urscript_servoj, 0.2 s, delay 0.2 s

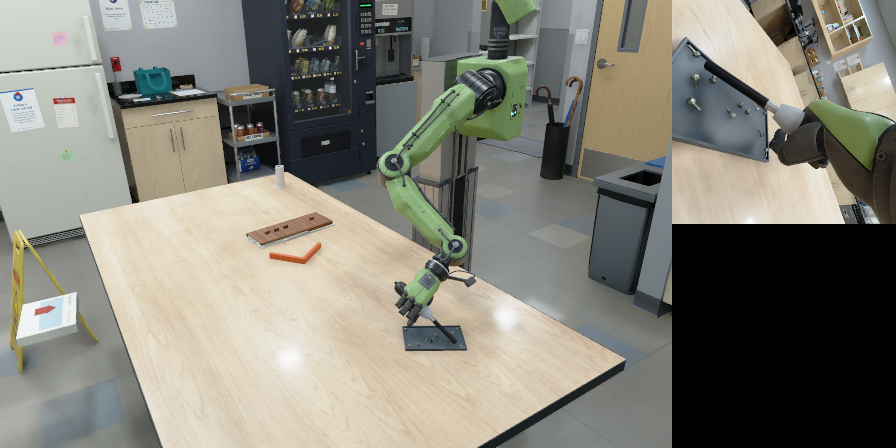R joints -29 56 86 -79 85, 190 -653 31, -44 -33 -84, 29 -93 22, 0, tips 35 63 103, 20 36 70, 5 35 69, -9 32 64. Torso joints 740. Base. Camera 861 -1538 778, -65 65 -40, 71 70 -4
servoj([-0.5142, 0.9761, 1.4933, -1.3827, 1.4759])
rq_move(255)
set_thumb([0.035, 0.063, 0.103])
set_index([0.020, 0.036, 0.070])
set_middle([0.005, 0.035, 0.069])
set_ring([-0.009, 0.032, 0.064])
set_torso([0.740])
set_base([0.000, 0.000, 0.0000])

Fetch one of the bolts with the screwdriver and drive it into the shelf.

servoj([-0.4866, 0.9593, 1.4727, -1.3758, 1.4565])
set_thumb([0.034, 0.065, 0.102])
set_index([0.021, 0.044, 0.057])
set_middle([0.006, 0.045, 0.056])
set_ring([-0.010, 0.044, 0.054])
